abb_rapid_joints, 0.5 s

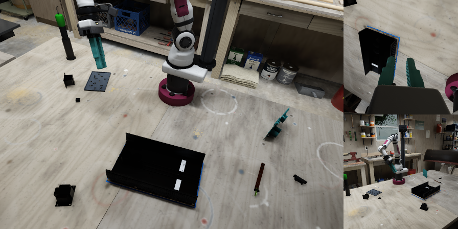R joints 59 10 111 5 84 -19, 254 -201 1010, 32 36 -87, -91 -15 -40, 17. Camera 760 214 1432, -67 -20 -72, -36 93 8
MoveAbsJ [58.7,10.2,110.8,5.1,84.4,-18.8], vmax, fine, tool0;
g_MoveTo 17.1;

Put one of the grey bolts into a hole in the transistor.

MoveAbsJ [80.0,26.5,112.5,19.3,79.4,-14.4], vmax, fine, tool0;
